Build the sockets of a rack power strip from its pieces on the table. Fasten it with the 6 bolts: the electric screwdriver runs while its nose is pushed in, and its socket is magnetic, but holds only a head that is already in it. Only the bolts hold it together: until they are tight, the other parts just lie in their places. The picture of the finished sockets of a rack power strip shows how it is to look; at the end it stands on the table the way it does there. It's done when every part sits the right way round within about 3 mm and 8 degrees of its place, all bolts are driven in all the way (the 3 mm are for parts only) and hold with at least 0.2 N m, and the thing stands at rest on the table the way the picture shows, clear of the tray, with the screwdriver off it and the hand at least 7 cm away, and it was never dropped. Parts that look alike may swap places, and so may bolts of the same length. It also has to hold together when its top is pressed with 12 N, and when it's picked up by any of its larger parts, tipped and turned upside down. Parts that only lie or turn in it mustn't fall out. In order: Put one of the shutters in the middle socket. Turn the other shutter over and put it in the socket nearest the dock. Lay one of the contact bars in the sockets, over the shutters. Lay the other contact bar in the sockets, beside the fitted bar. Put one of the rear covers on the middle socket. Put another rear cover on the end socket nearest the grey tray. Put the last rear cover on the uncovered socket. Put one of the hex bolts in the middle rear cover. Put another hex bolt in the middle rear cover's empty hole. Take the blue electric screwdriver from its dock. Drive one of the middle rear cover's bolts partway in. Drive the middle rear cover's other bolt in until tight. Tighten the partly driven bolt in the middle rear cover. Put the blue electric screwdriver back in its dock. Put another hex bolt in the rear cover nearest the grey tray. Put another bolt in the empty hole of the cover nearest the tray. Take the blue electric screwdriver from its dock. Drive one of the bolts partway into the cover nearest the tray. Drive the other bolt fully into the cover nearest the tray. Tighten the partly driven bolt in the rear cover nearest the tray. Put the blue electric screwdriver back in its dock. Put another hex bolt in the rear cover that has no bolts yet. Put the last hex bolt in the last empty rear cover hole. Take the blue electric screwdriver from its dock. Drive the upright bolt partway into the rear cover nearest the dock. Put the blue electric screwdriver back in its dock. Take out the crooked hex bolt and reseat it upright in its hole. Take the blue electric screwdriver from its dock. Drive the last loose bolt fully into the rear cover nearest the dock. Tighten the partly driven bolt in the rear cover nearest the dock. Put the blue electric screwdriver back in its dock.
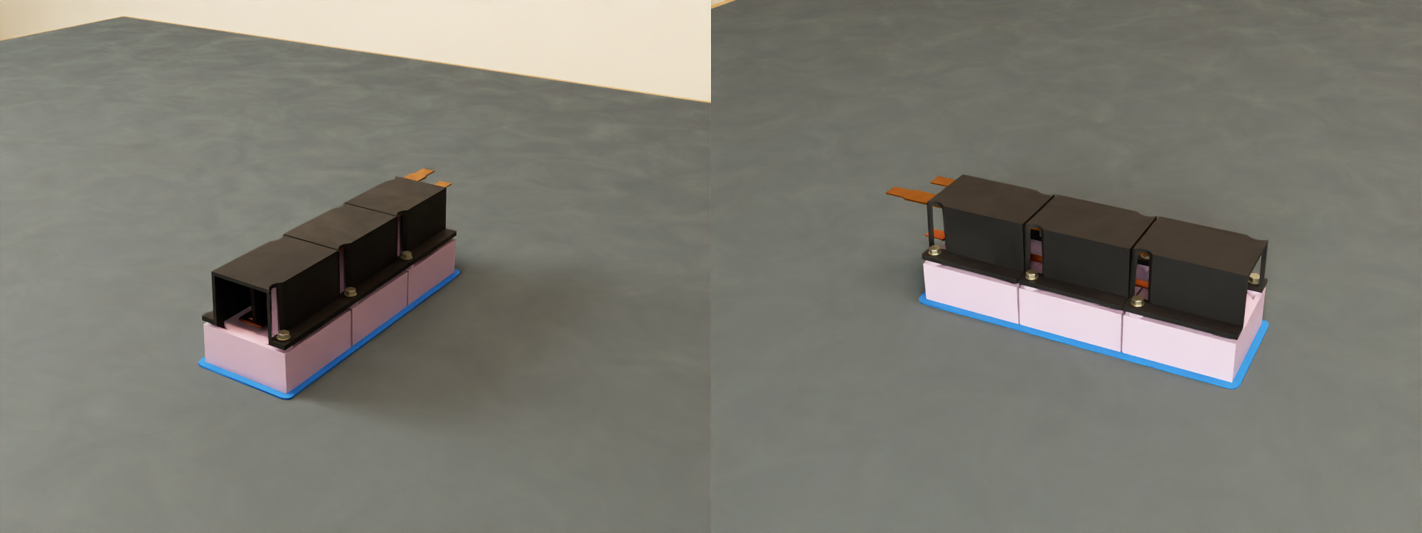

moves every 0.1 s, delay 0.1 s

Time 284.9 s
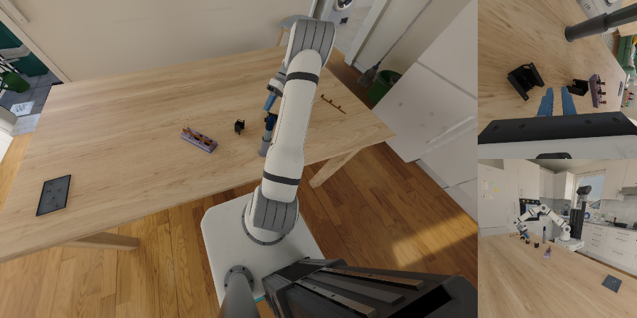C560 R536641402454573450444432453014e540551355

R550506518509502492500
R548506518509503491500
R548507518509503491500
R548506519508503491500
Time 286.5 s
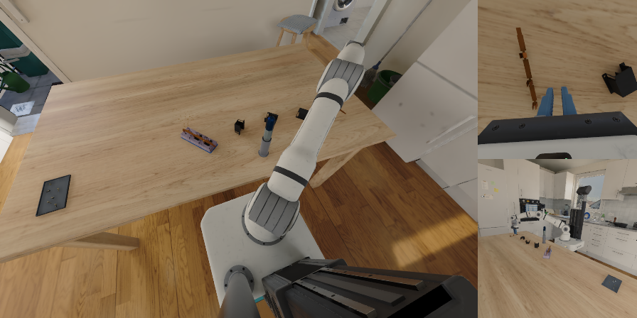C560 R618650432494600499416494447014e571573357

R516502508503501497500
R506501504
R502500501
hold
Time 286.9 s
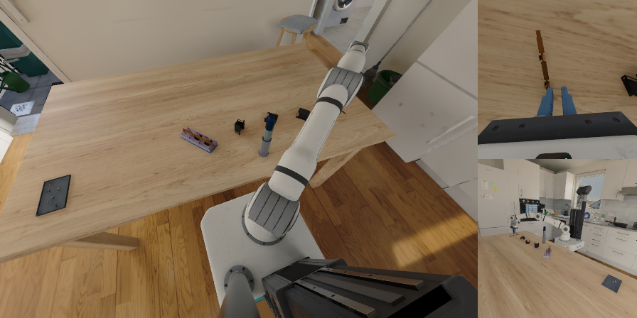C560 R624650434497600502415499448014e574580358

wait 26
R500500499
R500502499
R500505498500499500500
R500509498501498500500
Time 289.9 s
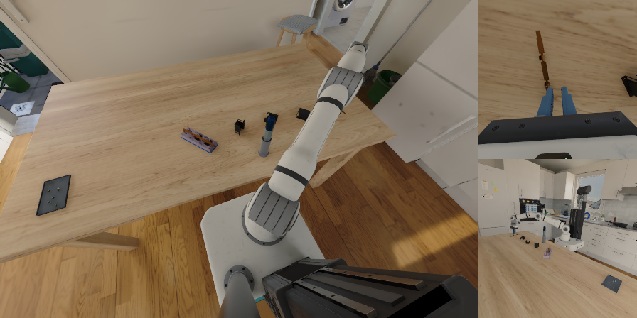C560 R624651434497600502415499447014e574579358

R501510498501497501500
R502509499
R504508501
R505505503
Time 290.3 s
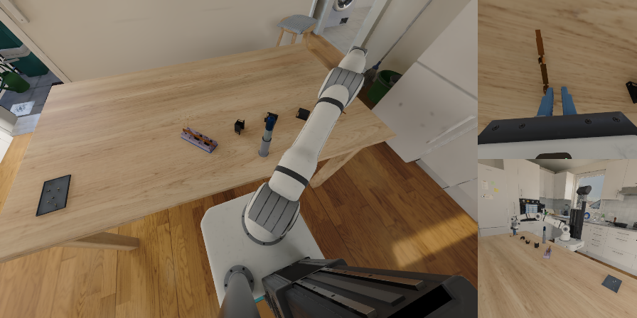C560 R625655433496600503417499445014e574580358

R506502505
R508501506
R508501505
R507501504
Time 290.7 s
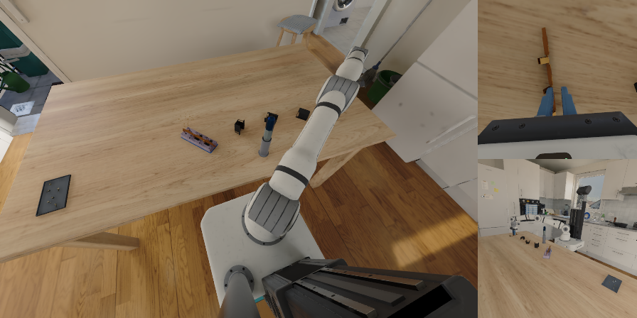C560 R628656436496600503417499445014e576586359

R505500504
R504500503
hold
R501499500
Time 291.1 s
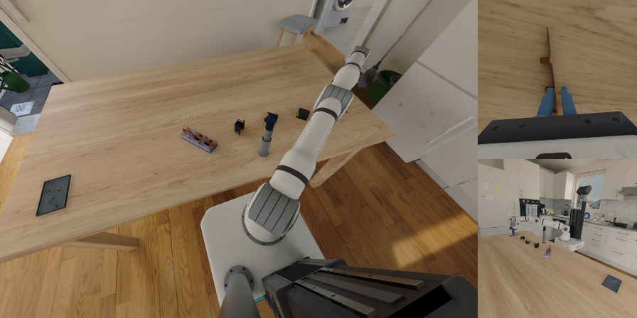C560 R630656437496600503417499445014e578595360

hold
hold
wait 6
R500498499
R500497498
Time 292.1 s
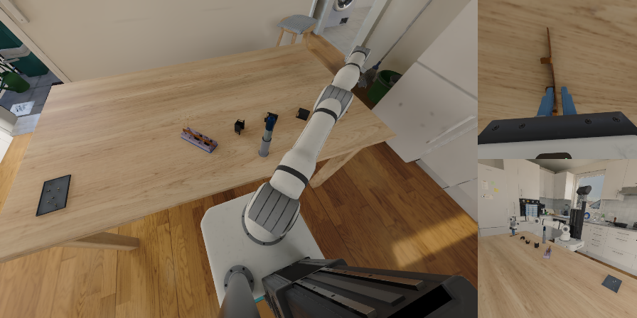C560 R630656437496600503417499445014e578596360

R499494494
R498491489500499499503
R496488483
R495488480
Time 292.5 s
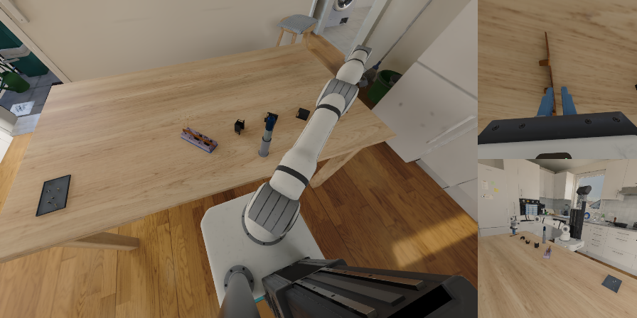C560 R630654434497600503417499445014e577587358

R495491482499499500500
R496493486
R498496492
hold
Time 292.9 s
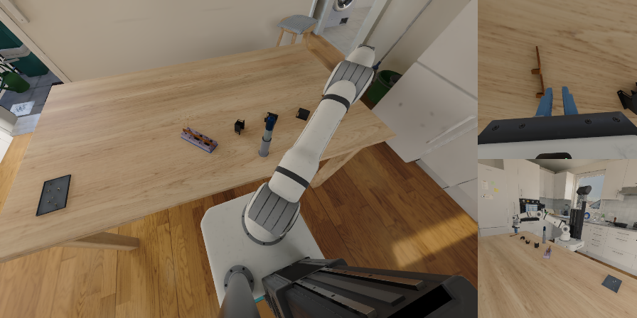C560 R628650427497600502418499443017e575572354

hold
hold
hold
hold
hold
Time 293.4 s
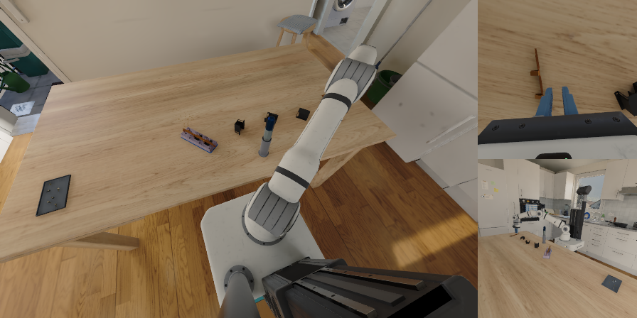C560 R628650426497600502418499443017e575571353

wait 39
R502501501
R504502503
R508504506500501500500
R511506508
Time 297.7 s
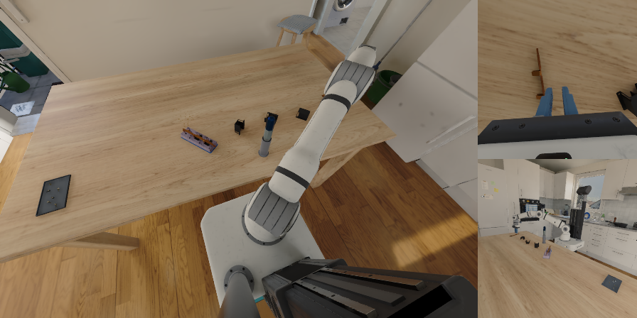C560 R629650427497600502417499444017e575573354

R512508509
R512510509
R509511507
R506512505
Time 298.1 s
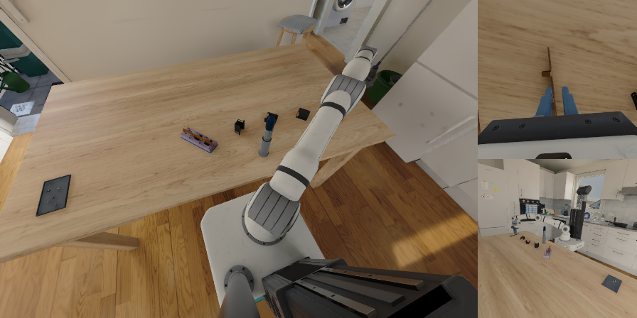C560 R634654431497600502417499444017e578585357

R503511503
R501511501
R501508500
R500504500
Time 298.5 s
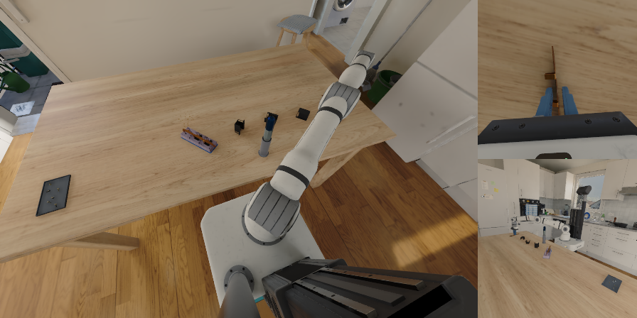C560 R635659432497600502417499444017e580592358

hold
hold
R500500500500501500495
hold
R500500500500500500495
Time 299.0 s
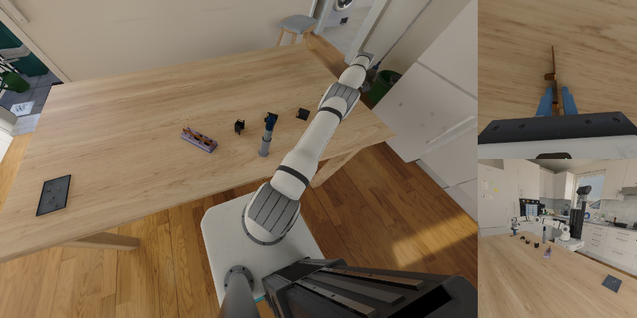C560 R635659432497600502417499445017e580592358

R500500500500500500496
hold
R500500499500500500497
hold
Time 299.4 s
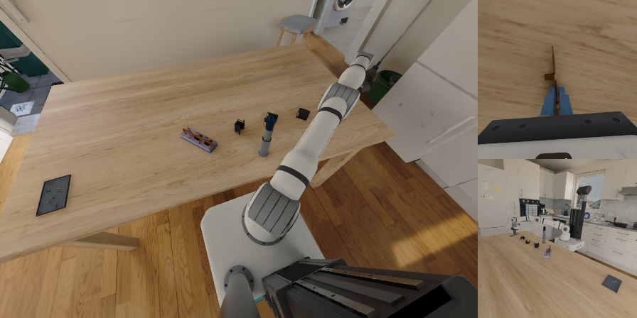C560 R635660432497600502417499445007e580592358

R500499500
hold
hold
hold
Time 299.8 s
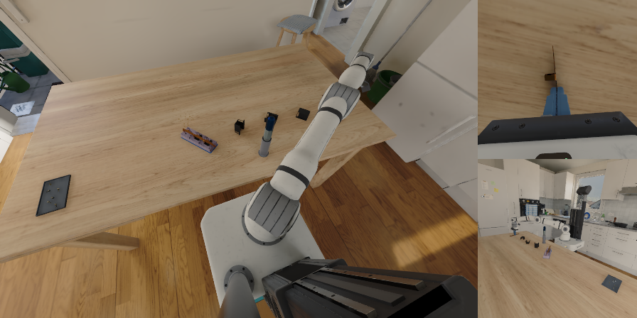C560 R635659432497600502417499445001e580592358

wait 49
R500499500
R500497500
R499493500
R498488499
R493483498499499501500
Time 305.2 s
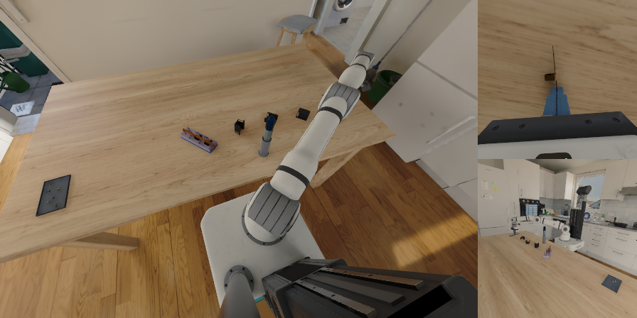C560 R635658432497600502417499445001e580592358

R485478495497499502500
R475475491496499504500
R467473487495498505500
R462473485493497506500
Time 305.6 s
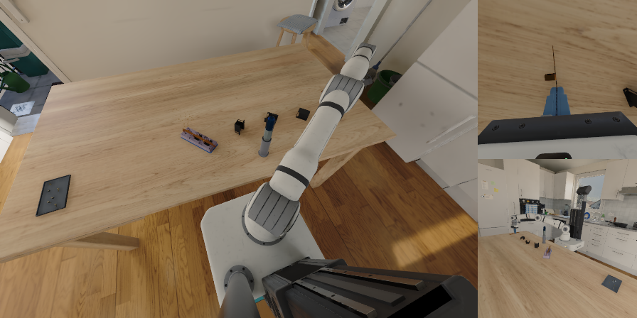C560 R629650430494600499417495444001e577582357

R458475484492497507500
R456478483492498507500
R454479481493498507500
R453480481492497507500
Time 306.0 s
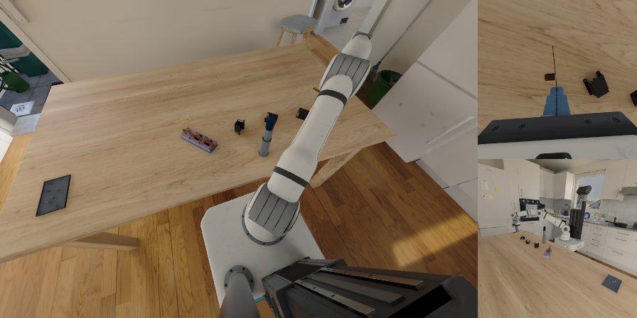C560 R612639423486598488421482442001e569567354

R454481481492497508500
R455482482492497508500
R454484482492498508500
R453485483492498507500
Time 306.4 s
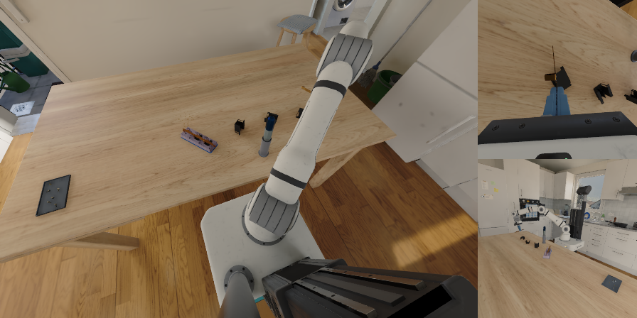C560 R592632416476594477426467442001e561556351

R452487482492497507500
R451488481491497508500
R451489480491497508500
R451490480492497508500
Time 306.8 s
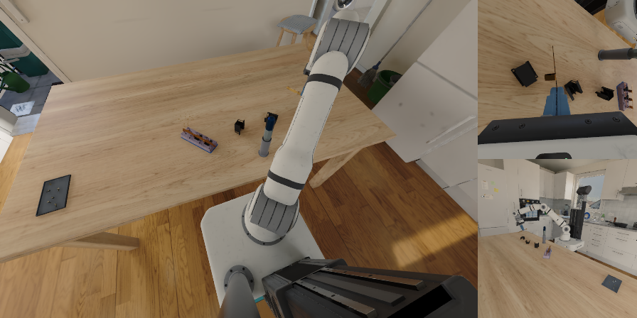C560 R572626408468588465432453444001e553548349

R451491481492497508500
R451492482492497508500
R451493482491497508500
R451494481491498508500
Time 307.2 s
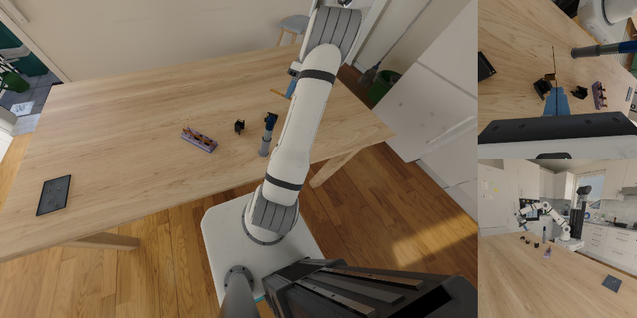C560 R551622400461580454440440447001e544542346

R452496482492498508500
R452498483492497508500
R451500483492497508500
R452501483492497508500
